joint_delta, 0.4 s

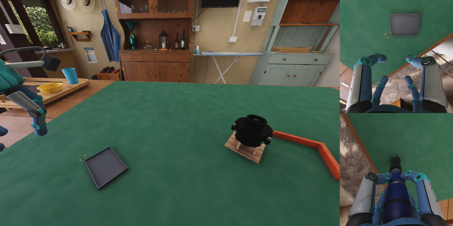R joints 34 113 -73 80 -58 58 -140, 250 -735 169, 0 -3 -100, 34 -94 3, 27, tips 0 -20 122, 21 0 122, 0 20 123, -21 0 122. L joints 63 74 -67 132 -96 83 -18, 338 276 169, 0 0 -100, 0 -100 0, 60, tips 0 36 123, 36 0 123, 0 -37 123, -37 0 123. Torso joints 456. Base. Head 0 32. Camera 166 0 311, 85 0 -52, 0 -100 0

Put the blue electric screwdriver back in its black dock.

R495492497499499490502485t499528481i460503466m498457460r541503465 L500500500500500500499499t500500500i501500500m500500500r500500500 B500500500
